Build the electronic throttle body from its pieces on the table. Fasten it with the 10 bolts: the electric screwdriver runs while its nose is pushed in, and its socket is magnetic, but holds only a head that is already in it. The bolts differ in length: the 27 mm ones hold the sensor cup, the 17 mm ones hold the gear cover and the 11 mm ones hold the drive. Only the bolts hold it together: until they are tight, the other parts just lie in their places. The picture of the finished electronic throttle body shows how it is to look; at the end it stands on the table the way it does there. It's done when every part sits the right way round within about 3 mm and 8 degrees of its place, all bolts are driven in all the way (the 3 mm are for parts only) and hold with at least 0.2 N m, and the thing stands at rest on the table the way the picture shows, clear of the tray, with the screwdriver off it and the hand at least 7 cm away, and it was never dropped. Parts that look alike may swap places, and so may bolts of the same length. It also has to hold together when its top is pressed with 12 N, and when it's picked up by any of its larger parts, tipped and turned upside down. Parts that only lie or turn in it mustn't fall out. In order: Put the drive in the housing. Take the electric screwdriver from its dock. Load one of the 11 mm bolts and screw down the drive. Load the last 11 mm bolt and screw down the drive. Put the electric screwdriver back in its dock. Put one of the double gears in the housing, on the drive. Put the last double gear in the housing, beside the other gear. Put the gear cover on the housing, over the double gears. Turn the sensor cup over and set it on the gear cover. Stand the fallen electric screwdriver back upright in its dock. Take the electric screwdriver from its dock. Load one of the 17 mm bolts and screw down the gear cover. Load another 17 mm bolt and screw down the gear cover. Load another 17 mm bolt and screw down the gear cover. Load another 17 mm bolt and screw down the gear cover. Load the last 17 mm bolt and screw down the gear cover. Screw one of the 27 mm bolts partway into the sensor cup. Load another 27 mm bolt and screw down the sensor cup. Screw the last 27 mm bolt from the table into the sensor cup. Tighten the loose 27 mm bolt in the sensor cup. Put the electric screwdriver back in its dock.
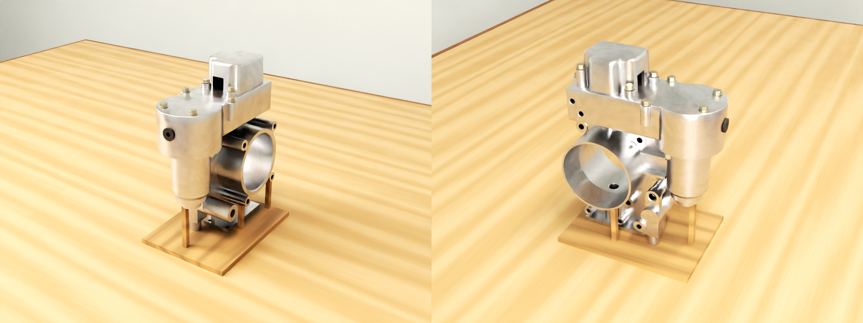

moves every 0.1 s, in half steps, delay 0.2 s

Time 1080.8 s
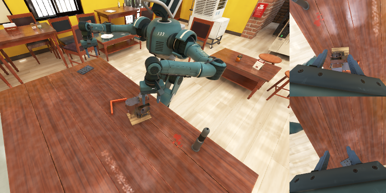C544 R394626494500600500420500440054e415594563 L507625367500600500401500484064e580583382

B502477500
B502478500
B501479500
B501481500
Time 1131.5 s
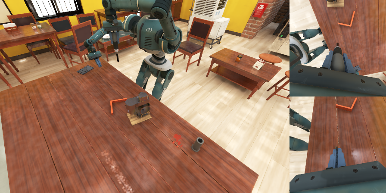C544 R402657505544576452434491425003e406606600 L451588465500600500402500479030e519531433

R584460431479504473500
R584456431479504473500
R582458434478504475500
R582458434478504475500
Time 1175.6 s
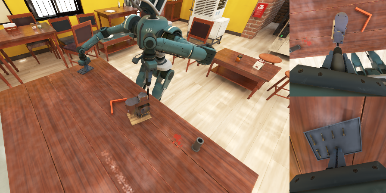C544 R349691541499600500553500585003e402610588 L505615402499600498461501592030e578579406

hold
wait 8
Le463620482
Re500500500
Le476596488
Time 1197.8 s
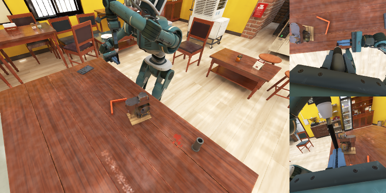C544 R452625465566516427426500433007e411634578 L451587465499600499462501593030e507554421

hold
R495500506
R491500511
R482498518 L502500493e508496498
R474498524501500502500 L506502484e519490492
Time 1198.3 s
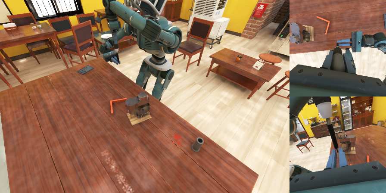C544 R451625465566516427426500433009e411634578 L451587465499600499462501593030e507554421

R462504534504500505500 L510504470e531486486
R451510544507498508500 L515506454e543484483
R439520547510498514500 L518508436e551494476
R431530548513498517500 L522510420
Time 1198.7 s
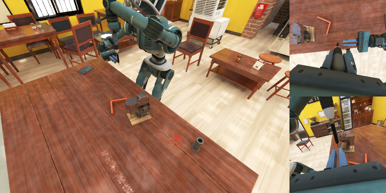C544 R446625470566518427425500433009e411631584 L452587462499600499462501593030e511552419

R424538548515498521500 L528512410
R421544551518498524500 L528514406
R415546552519496528500 L530512403
R414546553519496528504 L528512404500502500500
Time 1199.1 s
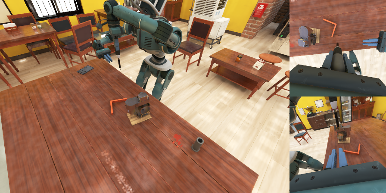C544 R431631481564532430427497432009e410625593 L456590446499600499462501593030e522554413

R414546553520496525500 L528514404e550520479
R413548551520496525500 L528514404
R413546551520496525500 L528514404
R413546551520496525500 L528516404
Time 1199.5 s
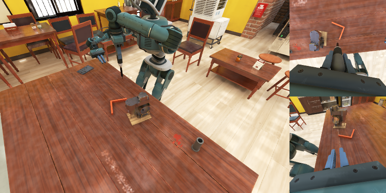C544 R413641492557553437429492430013e409618597 L462593425499600500463500593030e533559407

R414546553520496525500 L525518409
R414546553520494525500 L519520417
R414544555522494525503 L515524431
R415542557522494525500 L513528444
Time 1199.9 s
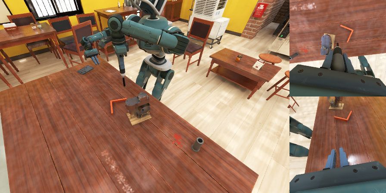C544 R394651504547571448433490426013e407615596 L468597404499600500463500593030e541564404

R414544555520494525496 L509528462
R415546552520494525500 L506526479
R414546553522494525500 L503518491
R412544554522494525500 L501512498
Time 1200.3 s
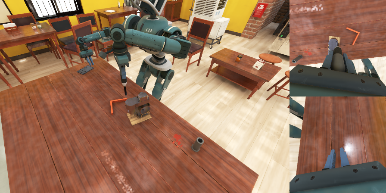C544 R375660516535586462439490422012e405614594 L471603392499600499463500593030e543568402

R412544554522494525500
R411546552522494525500
R409546552522492525500
R413546551521492523500
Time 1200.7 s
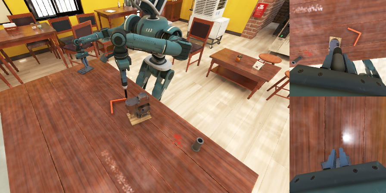C544 R357670527521595478444493417011e403614588 L472607391499600499463500593030e544570402

R425544543520494519500
R439540533515496516500
R455534524510496514500
R470530517507498510500
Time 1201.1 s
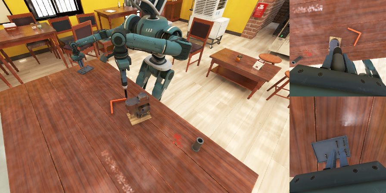C544 R339679538507600494449498414011e400614578 L472607391499600499463501593030e544570402

R483520507
R494514502503500503500
hold
hold
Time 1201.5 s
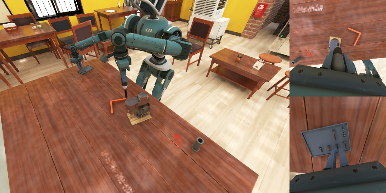C544 R332685543501600500450500413011e399615572 L471606391499600499463500593030e544570402

hold
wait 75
R501502502
R501506502
R501508502498500499500
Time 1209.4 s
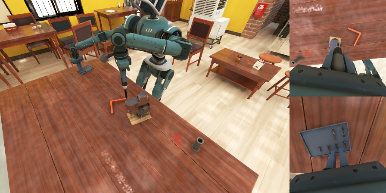C544 R332686542500600501451501413011e400615572 L471606391499600499463500593030e544570402

R502508499
R502508499
R500510500
R501510502
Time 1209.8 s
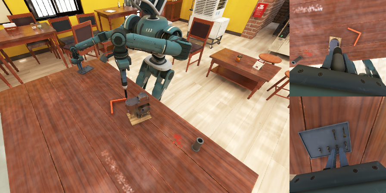C544 R332688543500600500451500413011e400616571 L471606391499600499463500593030e544570402

R501508502
R501508502
R500510500
R500510500
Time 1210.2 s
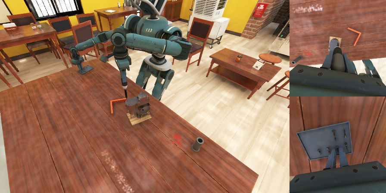C544 R332690543500600500451500413011e400617571 L471606391499600499463500593030e544570402

R500510500
R500500500
hold
hold
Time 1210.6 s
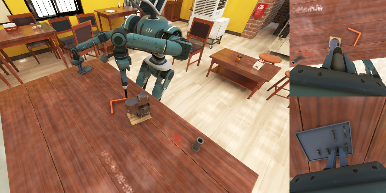C544 R332691543500600500450500413012e400617569 L472606391499600499463500593030e544570402

hold
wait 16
R500500500500500500489
hold
hold
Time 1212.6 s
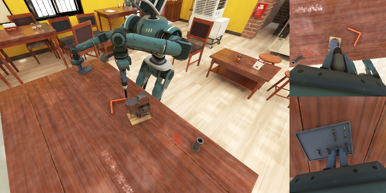C544 R332691543500600500451500413011e400617570 L471606391499600499463500593030e544570402

hold
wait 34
L500502500
L500508500
L500514500
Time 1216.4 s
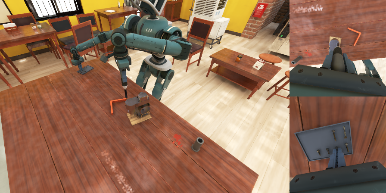C544 R332691543500600500451500413003e400617570 L471606391499600499463500593030e544570402

L500512500
L500510500
L500506500
L500504500
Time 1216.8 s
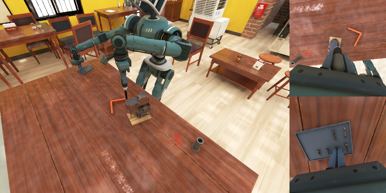C544 R332691543500600500451500413003e400617570 L471609391499600499463501593030e544571402

hold
hold
hold
hold
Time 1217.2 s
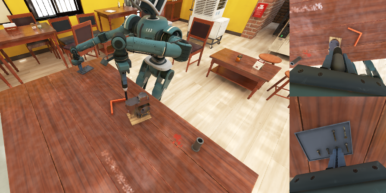C544 R332691543500600500451500413003e400617570 L471610391499600499463501593030e545571401

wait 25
L500502500
L500508500
L500512500
L500512500
L500512500
L498514501
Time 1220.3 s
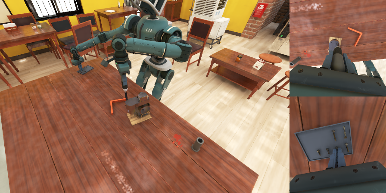C544 R332691543500600500451500413003e400617570 L471612391499600499463500593030e545572401

L498512501
L500512500
R500500500 L500512500
L500512500
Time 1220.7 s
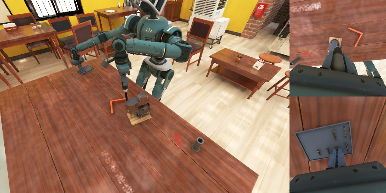C544 R332691543500600500451500413003e400617570 L471613391500600499463501593030e545572401

L498514501
hold
hold
L499514498
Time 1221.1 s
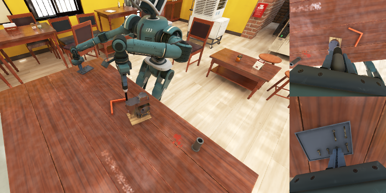C544 R332691543500600500451500413003e400617570 L471613391499600498463501593030e545572401

hold
hold
L500514500
hold
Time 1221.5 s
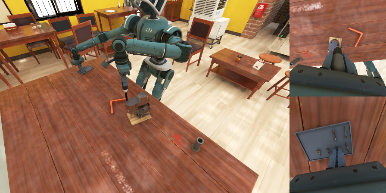C544 R332691543500600500451500413003e400617570 L471613391499600499463501593030e545573401

hold
L499514498
hold
L498516501
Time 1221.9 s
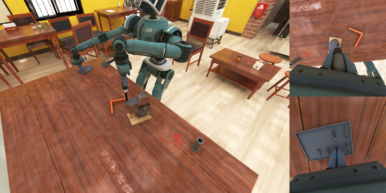C544 R332691543500600500451500413003e400617570 L472613391499600498463501593030e545573401

hold
hold
L499514498
hold
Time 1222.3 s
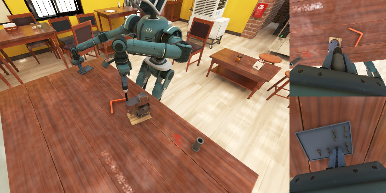C544 R332691543500600500451500413003e400617570 L471614391499600498463501593030e545573401

hold
L500514500
hold
L500516500
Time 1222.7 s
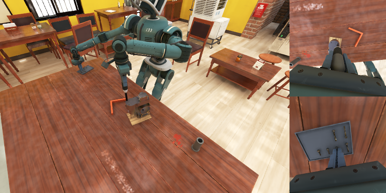C544 R332691543500600500451500413003e400617570 L471614391499600499463501593030e545573401

hold
hold
hold
hold
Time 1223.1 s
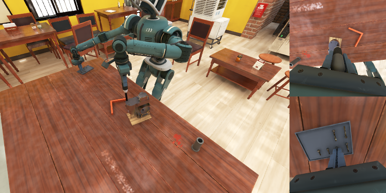C544 R332691543500600500451500413003e400617570 L472614391499600498463501593030e545573401

hold
hold
hold
L498516499
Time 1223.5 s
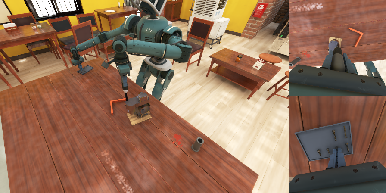C544 R332691543500600500451500413003e400617570 L472614391499600498463501593030e545573401

hold
hold
hold
L500514500
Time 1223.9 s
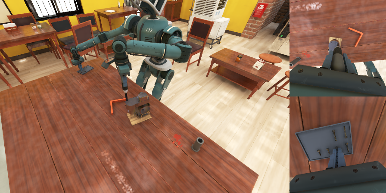C544 R332691543500600500451500413003e400617570 L471614391500600499463501593030e545573401

hold
L500516500
hold
hold
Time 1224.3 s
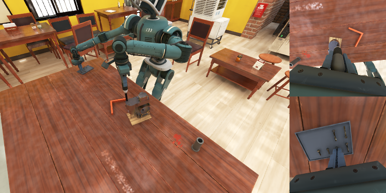C544 R332691543500600500451500413003e400617570 L471614391499600498463501593030e545573401

hold
hold
hold
hold
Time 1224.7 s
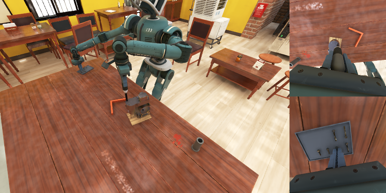C544 R332691543500600500451500413003e400617570 L471615391499600498463501593030e545573401

hold
hold
L498516501
hold
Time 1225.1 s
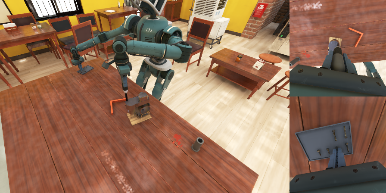C544 R332691543500600500451500413003e400617570 L472615391499600499462501593030e545573401

hold
hold
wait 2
Le476612488
hold
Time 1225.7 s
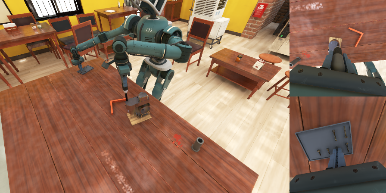C544 R332691543500600500451500413003e400617570 L471615391499600498463501593030e545573401

hold
hold
hold
hold
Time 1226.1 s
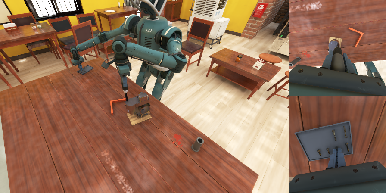C544 R332691543500600500451500413003e400617570 L471615391499600498463501593030e541586400

hold
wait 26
R500496500 L498512499
R499488498 L500510500e504496501
R499478498499500498500e498490507 L500500500
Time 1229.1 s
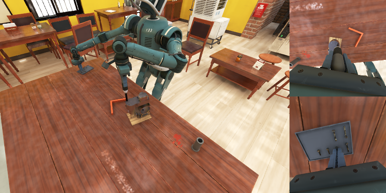C544 R332691543500600500451500413003e400617570 L472615391499600498463501593030e542586400

R503470497 L501490502
R515460487494502495500 L499478504500498500500e500476500
R532460480491504492500e504492534 L497462511500494500500e497466503
R546456472488504489500 L492448528502486499500e493452506
